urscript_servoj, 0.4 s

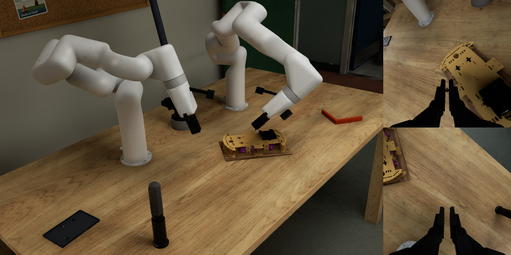R joints 43 -61 -38 160 -38 57 -4, 373 -306 228, 34 12 -93, 58 -81 11, 10. L joints 68 43 -58 96 66 102 2, 436 -14 144, -57 -44 -70, -25 90 -36, 6. Camera 1227 -1187 815, -63 64 -44, 73 68 -6
servoj([0.7465, -1.0619, -0.6598, 2.7962, -0.6666, 0.9885, -0.0701]) # right
rq_move(226) # right
servoj([1.1933, 0.7557, -1.0081, 1.6834, 1.1496, 1.7845, 0.0394]) # left
rq_move(237) # left

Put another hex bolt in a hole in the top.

servoj([0.5932, -1.1392, -0.7382, 2.6753, -0.6252, 1.2900, -0.2096]) # right
servoj([1.4003, 0.6689, -1.1139, 1.7988, 0.9471, 1.6643, -0.1487]) # left
rq_move(255) # left
